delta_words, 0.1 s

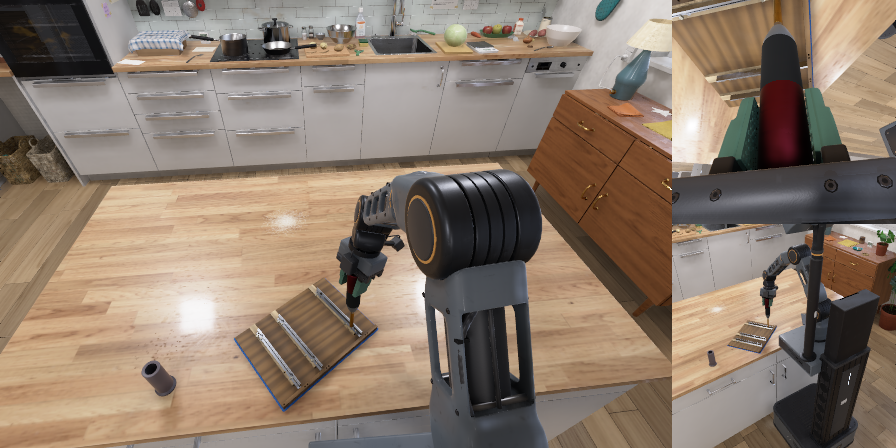R 40 610 457, -20 97 -17, 66 0 -75, 35. Base. Camera 829, 0 68 73, 100 0 0

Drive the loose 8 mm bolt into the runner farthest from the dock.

R right 1 down 1 tipaway 0 close 35 B500500500
